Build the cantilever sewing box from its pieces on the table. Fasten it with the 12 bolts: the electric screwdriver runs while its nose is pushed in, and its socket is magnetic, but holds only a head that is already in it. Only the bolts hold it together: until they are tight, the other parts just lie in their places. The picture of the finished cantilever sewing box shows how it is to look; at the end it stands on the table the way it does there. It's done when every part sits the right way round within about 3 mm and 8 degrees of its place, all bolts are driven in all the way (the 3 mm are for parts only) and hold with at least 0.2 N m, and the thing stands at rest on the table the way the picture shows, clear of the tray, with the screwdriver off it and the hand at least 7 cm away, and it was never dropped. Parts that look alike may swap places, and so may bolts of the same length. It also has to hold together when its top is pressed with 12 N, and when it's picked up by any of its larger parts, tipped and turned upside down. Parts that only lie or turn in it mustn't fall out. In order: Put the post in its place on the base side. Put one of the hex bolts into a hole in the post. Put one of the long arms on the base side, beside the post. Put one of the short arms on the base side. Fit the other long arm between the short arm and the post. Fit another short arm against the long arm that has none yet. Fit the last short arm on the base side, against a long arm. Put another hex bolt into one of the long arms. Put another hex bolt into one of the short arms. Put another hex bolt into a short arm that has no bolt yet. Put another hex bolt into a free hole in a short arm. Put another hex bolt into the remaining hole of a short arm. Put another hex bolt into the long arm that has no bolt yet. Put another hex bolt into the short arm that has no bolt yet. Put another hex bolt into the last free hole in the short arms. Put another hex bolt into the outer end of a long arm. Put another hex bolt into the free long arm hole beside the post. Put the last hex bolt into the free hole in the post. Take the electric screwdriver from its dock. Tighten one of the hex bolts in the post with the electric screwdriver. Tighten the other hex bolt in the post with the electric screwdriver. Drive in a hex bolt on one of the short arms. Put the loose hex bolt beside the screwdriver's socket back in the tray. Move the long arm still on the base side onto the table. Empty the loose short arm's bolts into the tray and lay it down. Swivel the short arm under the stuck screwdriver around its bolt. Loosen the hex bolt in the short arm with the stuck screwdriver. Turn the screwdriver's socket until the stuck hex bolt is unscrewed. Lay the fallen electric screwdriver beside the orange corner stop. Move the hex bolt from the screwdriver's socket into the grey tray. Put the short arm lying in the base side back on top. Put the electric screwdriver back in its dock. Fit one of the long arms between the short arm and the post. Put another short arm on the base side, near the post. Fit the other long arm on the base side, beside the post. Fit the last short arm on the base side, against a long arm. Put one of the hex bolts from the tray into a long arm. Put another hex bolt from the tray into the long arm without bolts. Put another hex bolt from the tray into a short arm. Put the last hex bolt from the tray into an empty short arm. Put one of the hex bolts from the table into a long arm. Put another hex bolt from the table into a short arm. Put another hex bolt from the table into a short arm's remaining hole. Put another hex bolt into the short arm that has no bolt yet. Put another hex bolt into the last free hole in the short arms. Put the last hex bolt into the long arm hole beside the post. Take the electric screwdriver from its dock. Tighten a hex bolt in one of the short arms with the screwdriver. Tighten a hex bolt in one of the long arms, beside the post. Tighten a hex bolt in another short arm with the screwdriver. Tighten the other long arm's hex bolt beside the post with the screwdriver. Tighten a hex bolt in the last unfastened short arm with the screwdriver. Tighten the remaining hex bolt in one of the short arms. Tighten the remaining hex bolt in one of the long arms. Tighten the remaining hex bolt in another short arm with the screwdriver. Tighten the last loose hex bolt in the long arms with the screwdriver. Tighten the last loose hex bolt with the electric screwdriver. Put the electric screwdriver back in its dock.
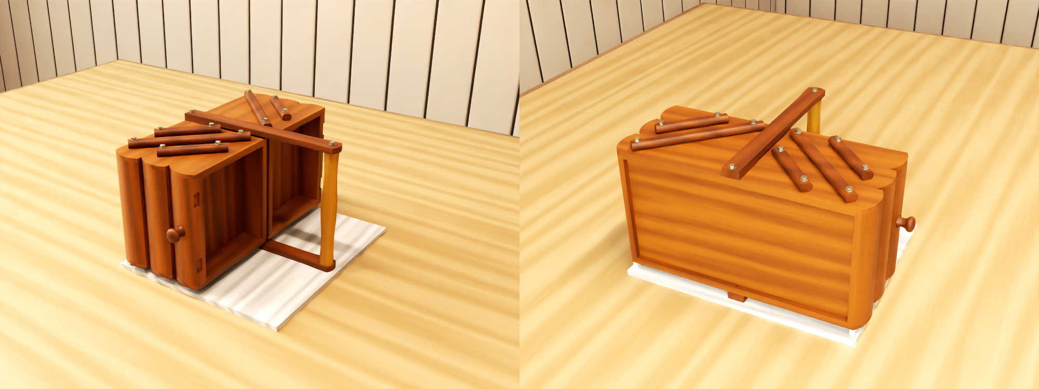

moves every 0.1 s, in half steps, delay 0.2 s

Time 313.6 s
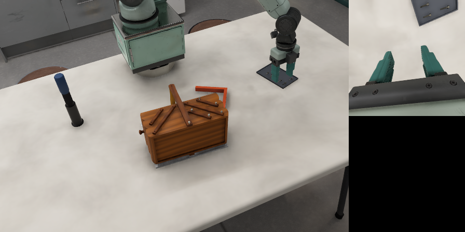C544 R592709510504600496588499547056e531602541

R565538543507478504500
R550536533504484504500
R526530516501492501500
R510524505
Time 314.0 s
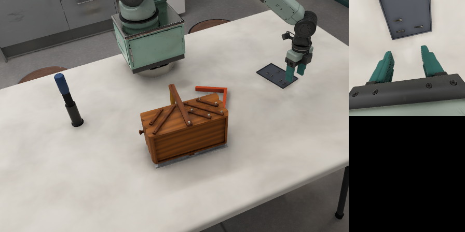C544 R605718519499600500580500560056e537621543

R503514500
hold
hold
hold
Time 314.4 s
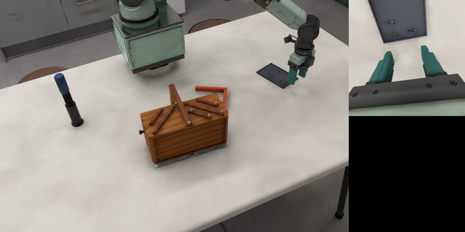C544 R606721520500600500579500561056e538626543

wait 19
R500504500
R500512500
R500522500
R499526499
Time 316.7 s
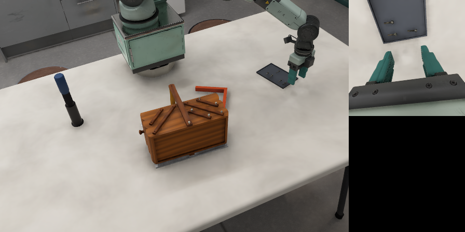C544 R606722520500600500579500561056e538626543

R500524497
R500522500
R500516503
R497510506
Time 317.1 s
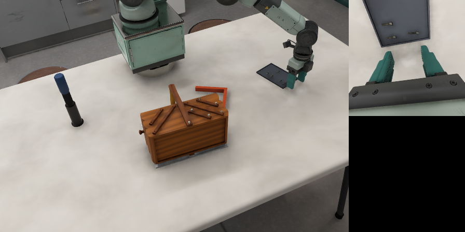C544 R606728520500600500579500561056e538631543

R494506505
R494504508
R494504508
R494502508
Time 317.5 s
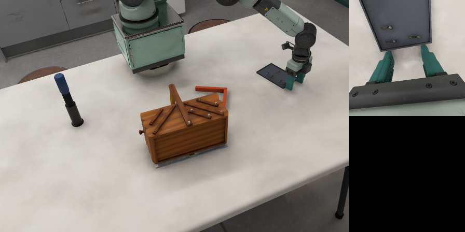C544 R605729521500600500579500561056e538630543

R490502515
R487502521
R481504526
R478504532
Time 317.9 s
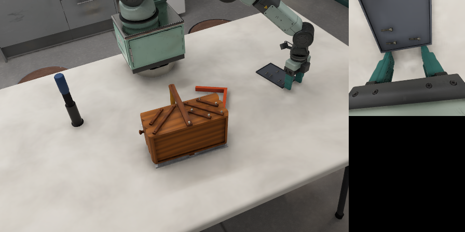C544 R604729522501600499580500561056e538627544

R475504535
R475502535
R475502535
R475502535
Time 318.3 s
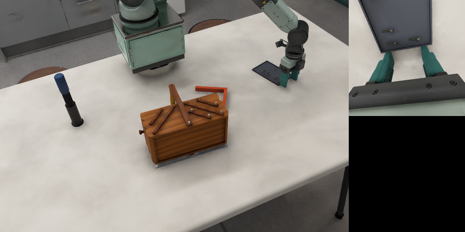C544 R600729527501600499580500561056e538621547

R476502533
R476502536503498503500
R476502536
R475502535
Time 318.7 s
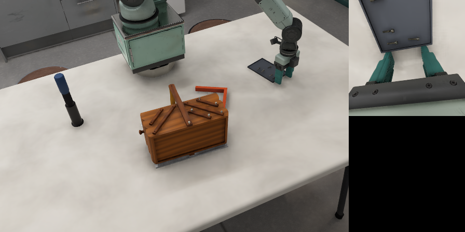C544 R596729533501600499579500561056e538615550

R475502535
R476502533
R476502533
R478504532
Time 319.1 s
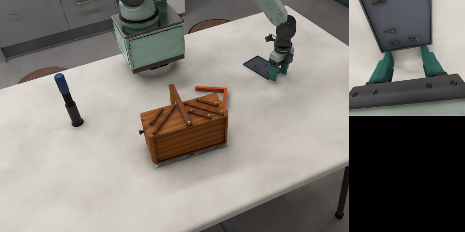C544 R592729538501600499579500561056e537611552

R481504526
R485504522
hold
R496502507
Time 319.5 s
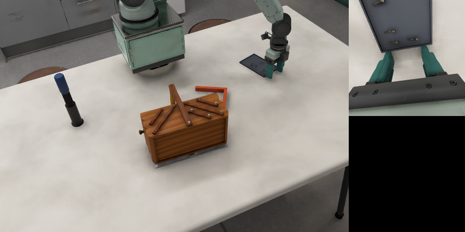C544 R589729542501600499579500561056e537609554

R500500500
R504498496
R506498495
hold
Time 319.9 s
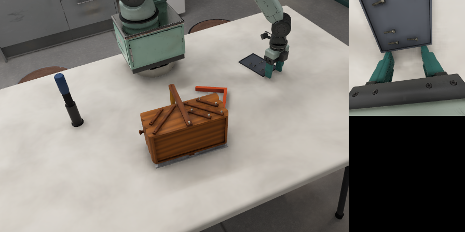C544 R589729542500600500579500561056e537609554

R500500497
hold
hold
hold
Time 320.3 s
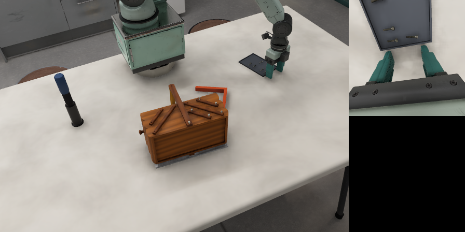C544 R589729541500600500579500561056e537609554

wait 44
R500498500
R501482499
R501468501503496503500
R490468512510478510500
R478472526518458516472
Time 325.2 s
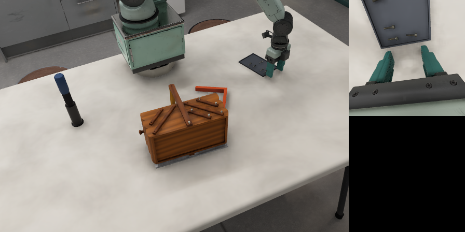C544 R590726541500600500579500561056e537608554

R472478534522448523500
R468486536520444528500
R466492534517444530500
R466492531513444532500
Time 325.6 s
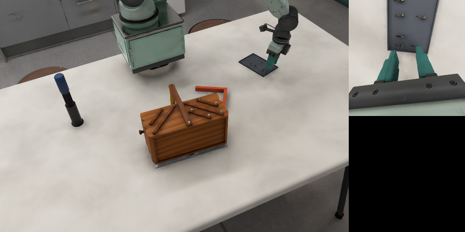C544 R584721548480597511551500586028e536608549

R466494529509444533500
R466496529507444534500
R467496526503444535500
R467496526499444537500
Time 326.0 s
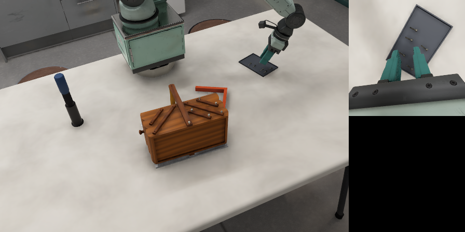C544 R576719554454589505510500599028e539617554

R470494523495444535500
R472494523493444534500
R475492520490446531500
R477496519488448528500
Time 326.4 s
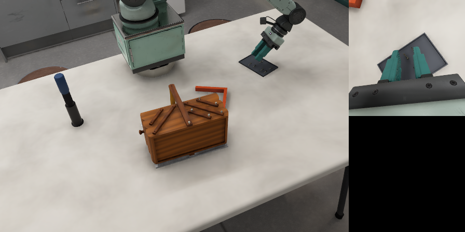C544 R570718560436573478467500595028e542627567

R481502515486456524500
R485510511488468517500
R493516507493484510500
R497520503
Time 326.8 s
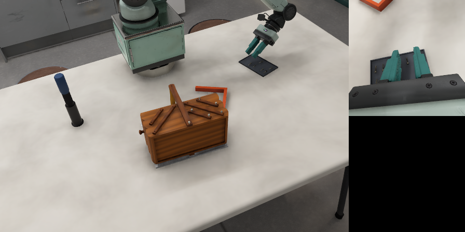C544 R566718563436559451439500579028e542632580

R500514500500500500500
R500506500
hold
hold
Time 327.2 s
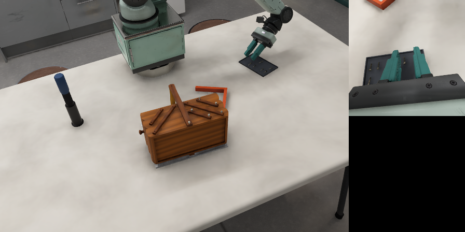C544 R565721563436557449437500578028e541635581

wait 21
R502502496500496500482
R505510490500490500500
R505516487500488500500
R503518492500492500500
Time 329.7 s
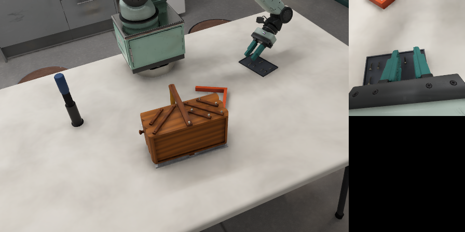C544 R566722562438557446435500576020e541635581

R502516496500496500500
R499512501500498500500
R496510504
R497508503
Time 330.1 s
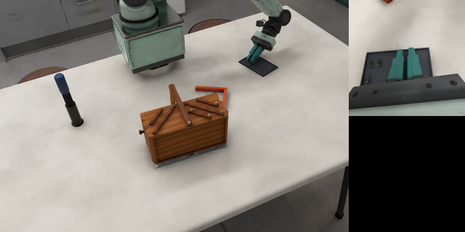C544 R566725561440557444432500573010e541638582

R500508500
hold
hold
hold
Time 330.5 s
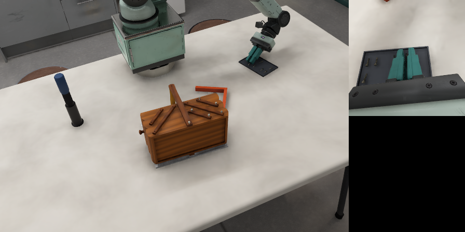C544 R566726561440557444431500573010e541639582

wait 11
R499502501501500499490
hold
hold
hold
hold
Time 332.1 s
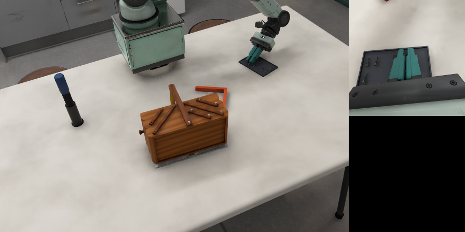C544 R566726561440557444431500573006e541638582

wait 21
R499494499
R499480499
R489466485504506496500
R467462465510514490500
R449462446515522484500
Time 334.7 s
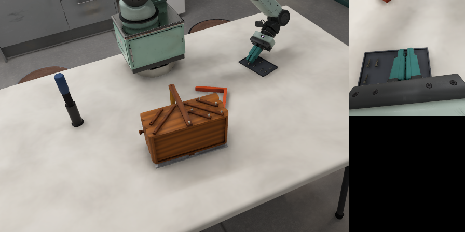C544 R565724561440558444432500573006e541632580

R444462437516528479500
R449462430516528479500
R455462422516528476500
R462464421516528476500
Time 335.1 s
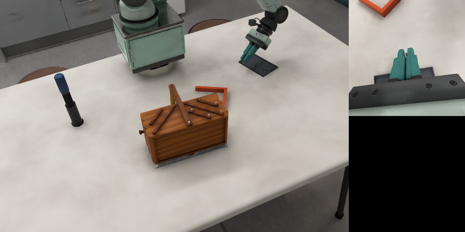C544 R555715549441571461445499583006e538608564

R467464418514528476500
R470464418514528476500
R467466418511526476500
R462466418509524478500
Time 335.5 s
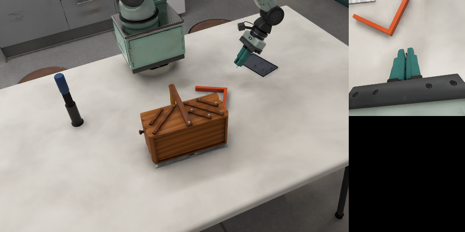C544 R547708531449584482463498593006e527591545

R459466421508524476500
R455466422508524476500
R450466423506524478500
R446466425505524476500
